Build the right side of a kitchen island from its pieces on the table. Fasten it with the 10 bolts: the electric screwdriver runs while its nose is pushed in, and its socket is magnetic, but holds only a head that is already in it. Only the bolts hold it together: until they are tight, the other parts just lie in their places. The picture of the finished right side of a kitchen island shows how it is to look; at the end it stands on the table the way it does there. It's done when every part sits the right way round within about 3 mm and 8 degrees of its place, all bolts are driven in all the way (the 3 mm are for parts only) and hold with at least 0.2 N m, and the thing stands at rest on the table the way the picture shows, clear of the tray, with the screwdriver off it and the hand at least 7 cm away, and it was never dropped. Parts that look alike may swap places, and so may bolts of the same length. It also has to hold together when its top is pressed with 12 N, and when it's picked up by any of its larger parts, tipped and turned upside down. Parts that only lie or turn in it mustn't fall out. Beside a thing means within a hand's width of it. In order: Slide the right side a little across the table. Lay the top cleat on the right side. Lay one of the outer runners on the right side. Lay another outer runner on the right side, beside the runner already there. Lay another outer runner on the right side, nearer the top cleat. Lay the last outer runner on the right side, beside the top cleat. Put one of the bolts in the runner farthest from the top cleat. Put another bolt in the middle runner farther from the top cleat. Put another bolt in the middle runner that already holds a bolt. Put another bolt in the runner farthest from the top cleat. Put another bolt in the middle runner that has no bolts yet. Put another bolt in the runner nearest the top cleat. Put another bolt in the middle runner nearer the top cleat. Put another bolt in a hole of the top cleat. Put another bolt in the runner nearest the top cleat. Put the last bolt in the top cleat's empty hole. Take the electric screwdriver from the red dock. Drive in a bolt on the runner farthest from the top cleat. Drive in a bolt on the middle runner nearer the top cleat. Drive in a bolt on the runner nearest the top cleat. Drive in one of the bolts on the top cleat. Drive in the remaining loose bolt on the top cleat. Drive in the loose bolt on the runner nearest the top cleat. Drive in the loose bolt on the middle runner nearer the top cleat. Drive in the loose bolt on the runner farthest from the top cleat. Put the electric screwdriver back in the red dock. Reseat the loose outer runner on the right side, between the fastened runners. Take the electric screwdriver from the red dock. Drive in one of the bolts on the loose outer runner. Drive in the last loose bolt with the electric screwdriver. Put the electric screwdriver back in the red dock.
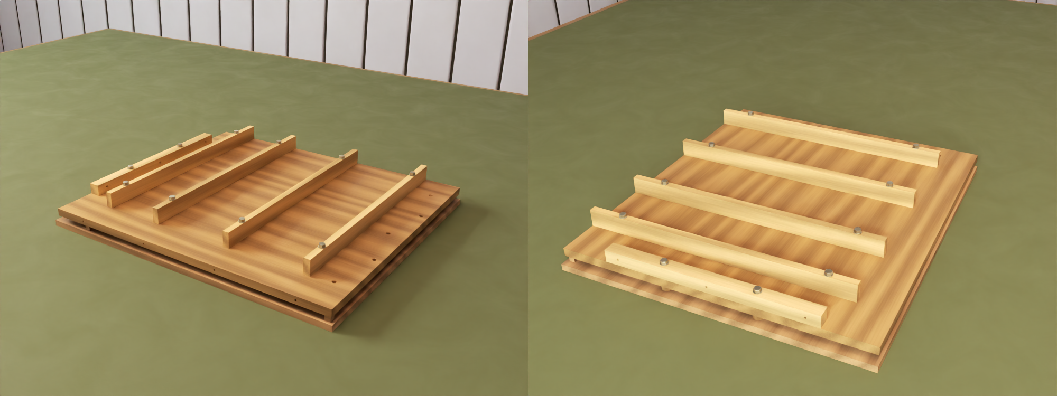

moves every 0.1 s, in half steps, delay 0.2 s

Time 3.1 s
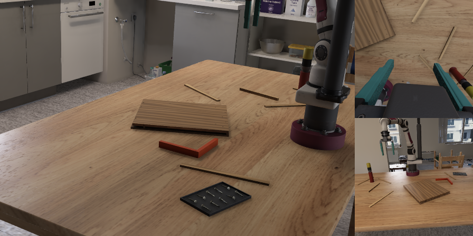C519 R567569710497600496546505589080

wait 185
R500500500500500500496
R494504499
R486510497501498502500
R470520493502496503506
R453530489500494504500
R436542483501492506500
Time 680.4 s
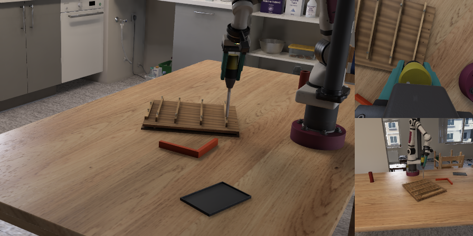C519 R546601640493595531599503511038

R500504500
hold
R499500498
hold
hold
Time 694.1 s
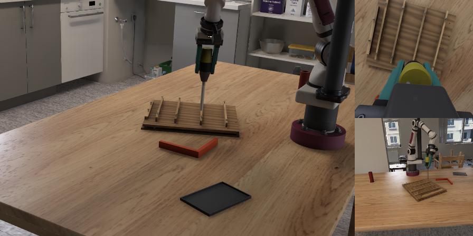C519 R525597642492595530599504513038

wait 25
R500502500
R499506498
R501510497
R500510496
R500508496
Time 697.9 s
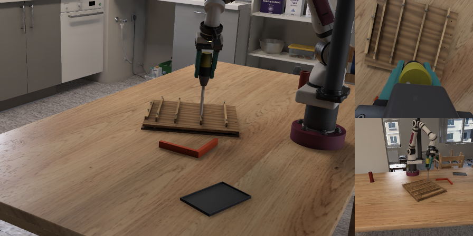C519 R525601641492595530599504513038

R500500500
R501504502
R501504502
R500502500
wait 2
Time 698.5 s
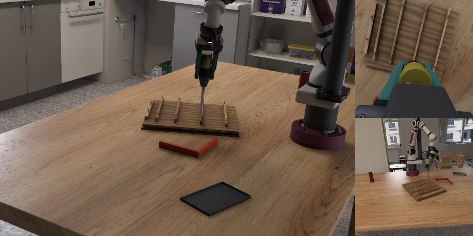C519 R525601641492595530599504513038

R500500500
hold
R500502500
R500504500
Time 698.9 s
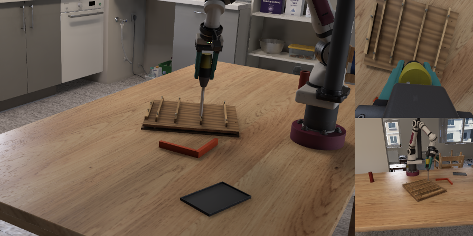C519 R525601641492595530599504513038

hold
R500506500
R500508500
R500508500
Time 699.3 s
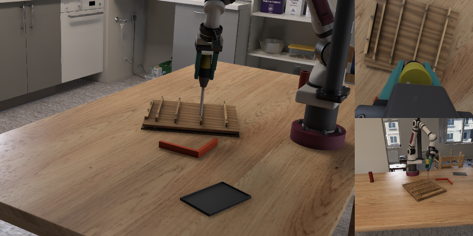C519 R525602641492595530599504513038

hold
R502508499
hold
hold
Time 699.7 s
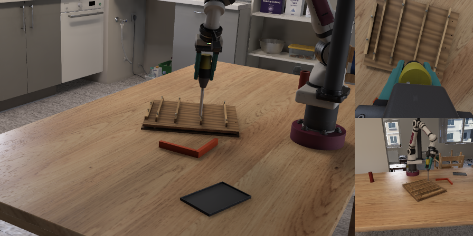C519 R524602642492595531599504513038

hold
hold
hold
R500500500
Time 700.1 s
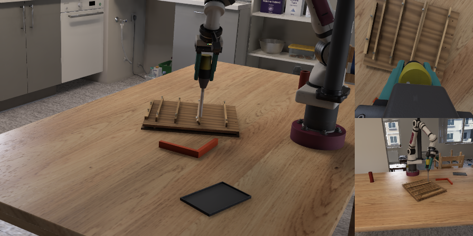C519 R525603641492595530599504513038

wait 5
R500500500
hold
hold
hold
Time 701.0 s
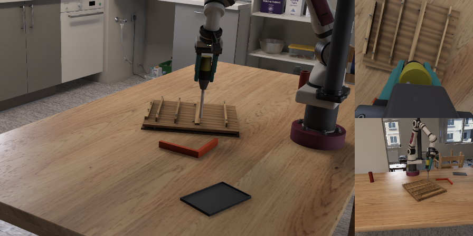C519 R525604641492595530599504513038

hold
hold
hold
R500500500
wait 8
R500500500
hold
hold
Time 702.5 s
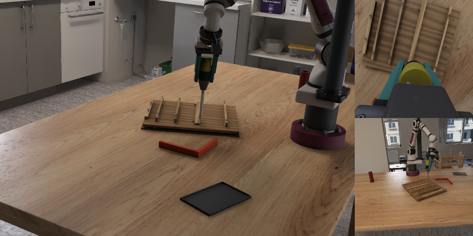C519 R525604641492595530599504513038

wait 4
R499500498
hold
R500500500
hold
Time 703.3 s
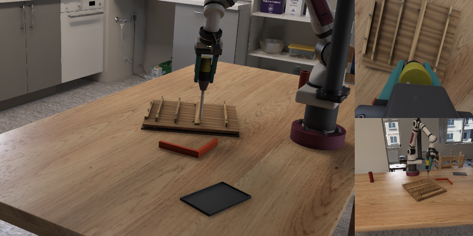C519 R525605641492595530599504513038

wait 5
R500500500
hold
hold
hold
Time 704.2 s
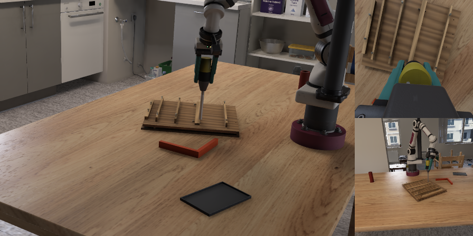C519 R525605641492595530599504513038

hold
hold
hold
hold
hold
hold
R500500500
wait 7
R499500498
hold
hold
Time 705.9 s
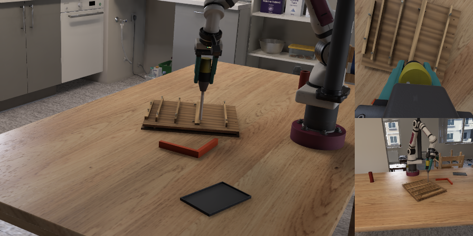C519 R525605641492595530599504513038

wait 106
R502496499500498500500
R500494500500494500500
R500492500
R500490500502496499500
R500488500
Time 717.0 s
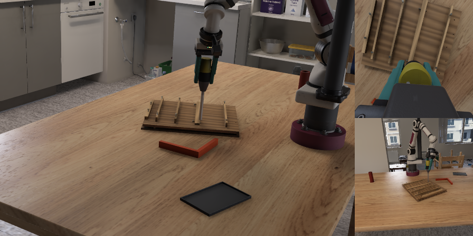C519 R524605641491595530599504516038

R500484500500498500500
R498482501
R493476500
R482472502500498500500
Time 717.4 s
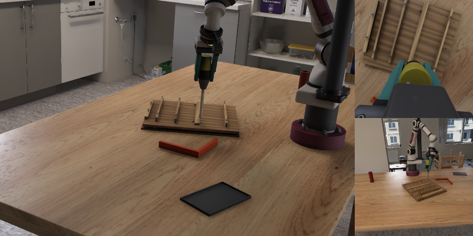C519 R524602641491595530598504517038

R463472504502494499500
R445476506502492499500
R429484507500492500500
R424492507501490502500
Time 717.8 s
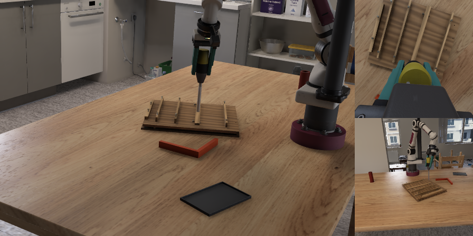C519 R519597642491595530598503520038

R439500507501490502500
R457504506
R476506503
R491504501501498502500
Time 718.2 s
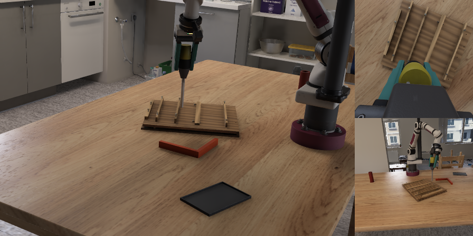C519 R505596643490595529597503526038

R497502499
hold
hold
hold
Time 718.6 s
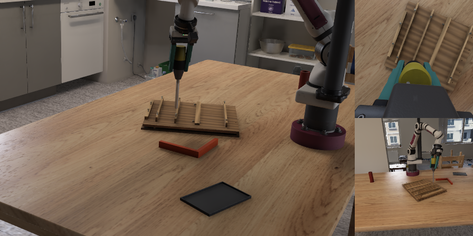C519 R503597643489595530596503527038

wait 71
R502500499
R501504497
R500508496
R501508494
R502508496
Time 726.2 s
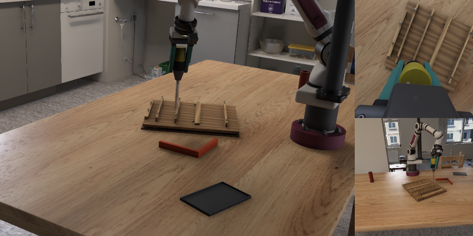C519 R503598643488595530596503527038

R502508496
R501506497
hold
hold
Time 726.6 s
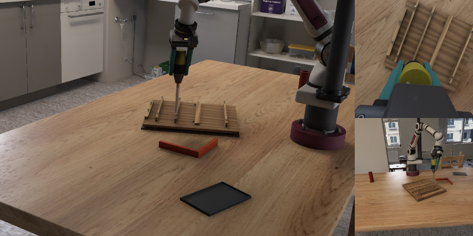C519 R504600642489595530596503527038

hold
hold
hold
hold
R501498497
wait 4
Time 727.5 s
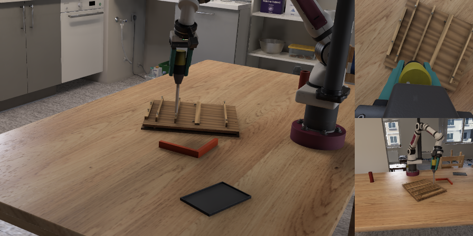C519 R504600642489595530596503527038

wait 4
R500502500
R500506500
R502506499
R502502499
hold
R500500500
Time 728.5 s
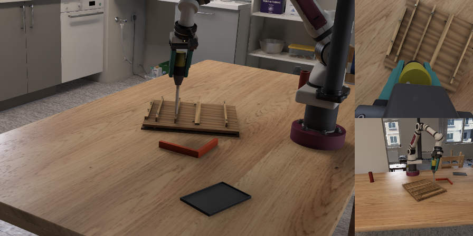C519 R504602642488595530596503527038

hold
R499500503
R499502503
hold
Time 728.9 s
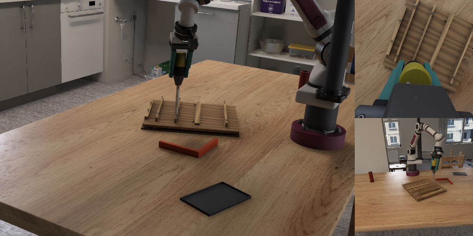C519 R504602642488595530596503527038

R500506500
hold
R502508499
hold
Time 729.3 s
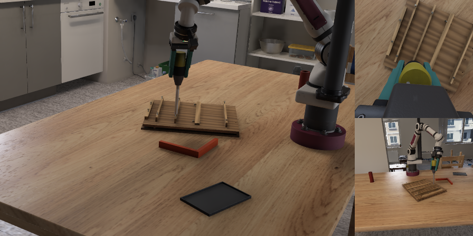C519 R504602642488595529596504527038

R500506500
R500506500
hold
hold
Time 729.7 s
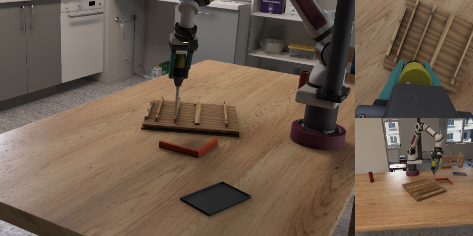C519 R504603642488595530596503527038

hold
hold
hold
hold
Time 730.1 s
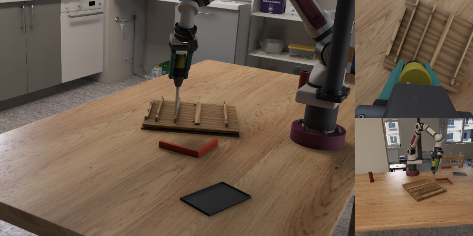C519 R504603642488595530596503527038

R500506500
hold
hold
hold
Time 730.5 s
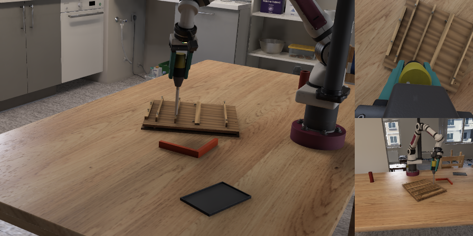C519 R504603642489595530596503527038

hold
hold
hold
hold
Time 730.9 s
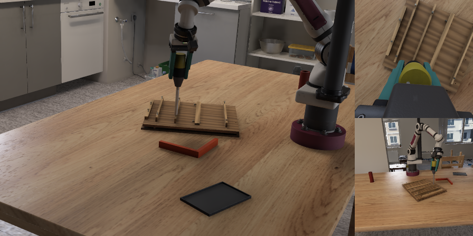C519 R504603642489595530596503527038

hold
hold
R502506499
hold
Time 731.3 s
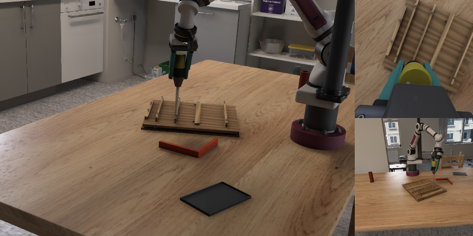C519 R504603642489595530596503527038

hold
hold
hold
R500506500
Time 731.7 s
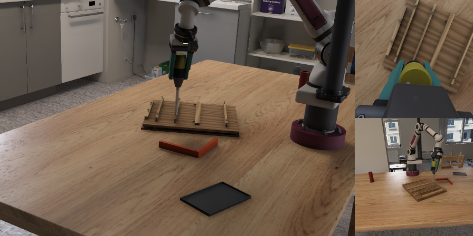C519 R504603642488595530596504527038

hold
hold
hold
hold
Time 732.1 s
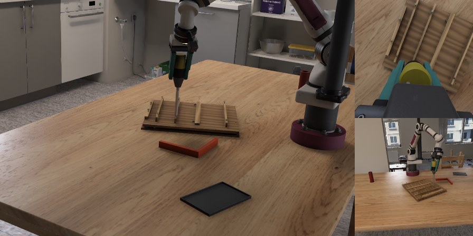C519 R504603642488595530596503527038

hold
hold
hold
R500506500
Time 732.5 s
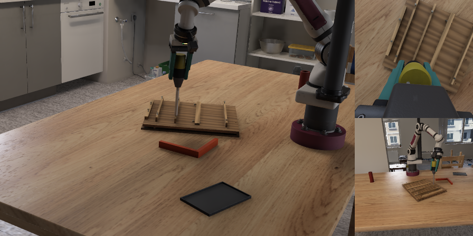C519 R504603642488595530596503527038

hold
hold
hold
hold
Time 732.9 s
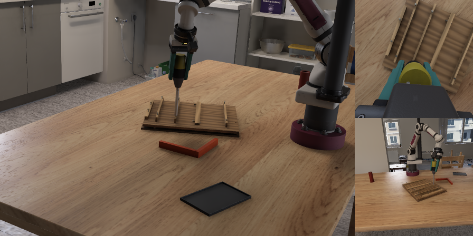C519 R504603642489595530596503527038

hold
R500506500
hold
hold
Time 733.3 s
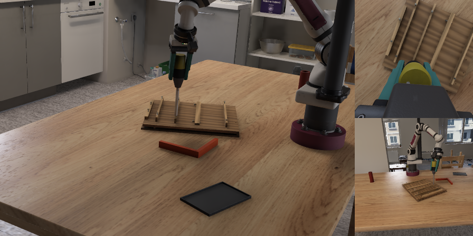C519 R504604642489595530596503527038

R502506499
hold
hold
hold
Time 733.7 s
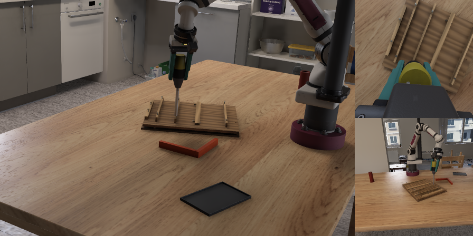C519 R504604642488595530596503527038

hold
R500506500
hold
hold
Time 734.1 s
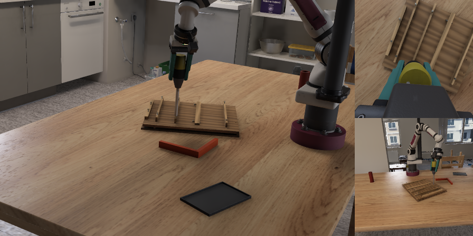C519 R504604642488595530596503527038

hold
hold
hold
hold
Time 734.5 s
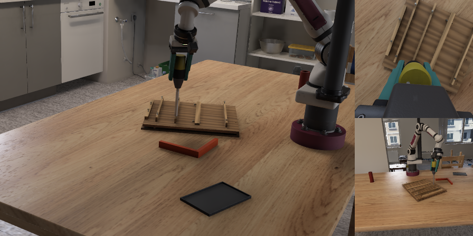C519 R504604642488595530596503527038

R500506500
hold
hold
hold
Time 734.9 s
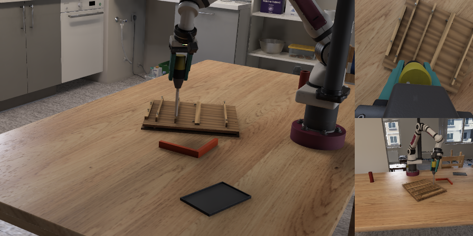C519 R504604642488595530596503527038

hold
hold
R500506500
hold
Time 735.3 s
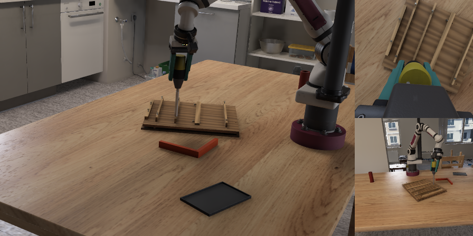C519 R503604642488595530596503527038

hold
hold
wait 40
R502506499499498498500
R502504499499496498500
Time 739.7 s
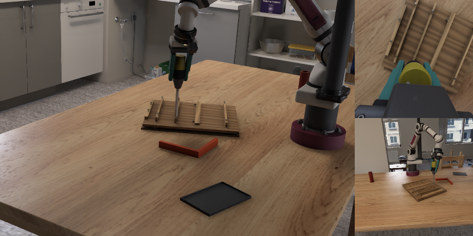C519 R504604642489595530596503527038

R502502499498496501500
R500500500497496499500
R500496500499496498500
R502494499
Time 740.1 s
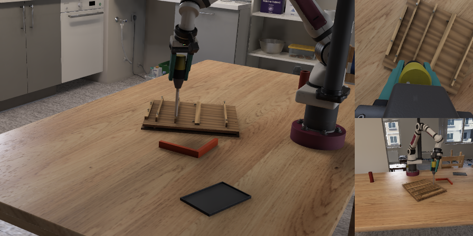C519 R503604642488595529596503529038

R502490499
R499482498
R497474499
R485472502
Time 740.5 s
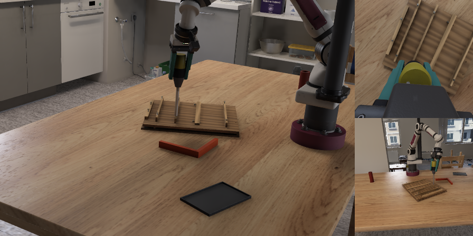C519 R504602642488595529595503530038

R470472505
R455476507500502500500
R444482509498502501500
R444492509498502501500
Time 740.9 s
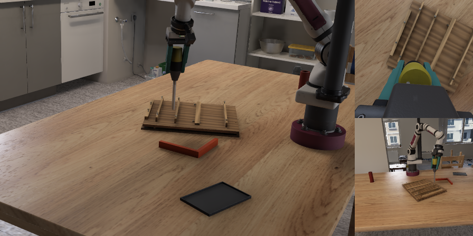C519 R498597643489595529595503530038

R454500505
R469504503501502502500
R483504503
R494504501
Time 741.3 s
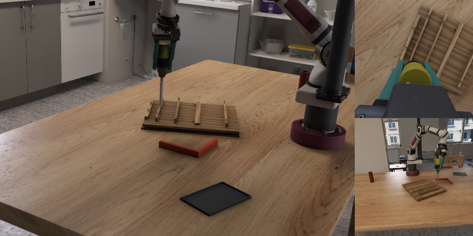C519 R489597644489595528596503528038

hold
hold
hold
hold
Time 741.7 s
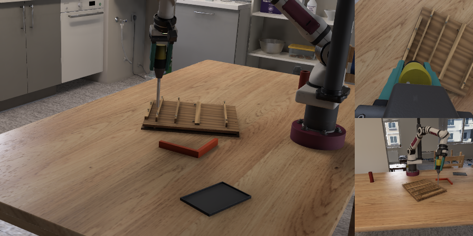C519 R488597644489595528596503528038

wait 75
R501502497
R501506497
R501508497
R501510497
R500510496
R500508496
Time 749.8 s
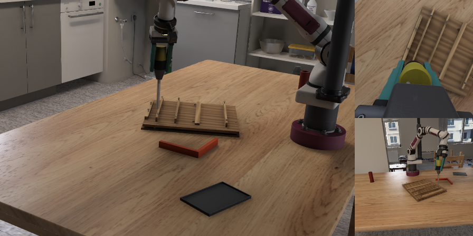C519 R488599644489595528596503528038

hold
hold
hold
hold
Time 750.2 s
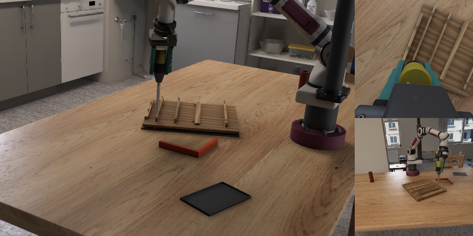C519 R488600643489595528596503528038

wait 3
R500502500
R500504500
R500504500
R500502500
hold
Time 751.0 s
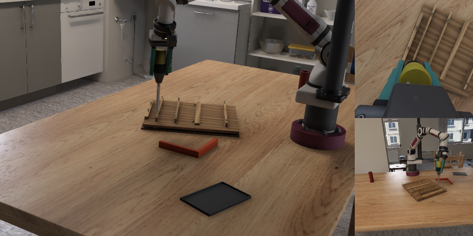C519 R488601643489595528596503528038

hold
R500500500
hold
R501502502
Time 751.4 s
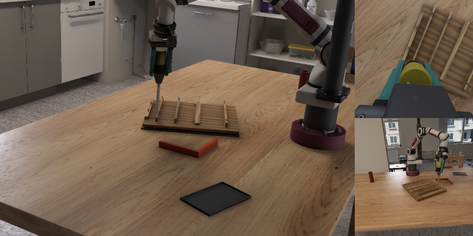C519 R488601643489595528596503528038

hold
R500504500
R499506498
R499506498
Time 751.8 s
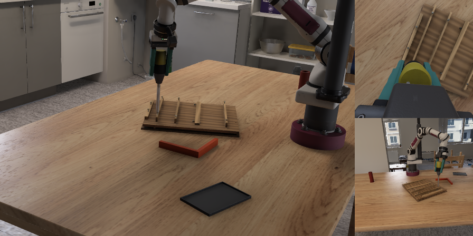C519 R488602644489595529596503528038

R500506500498500501500
R500508500
hold
hold
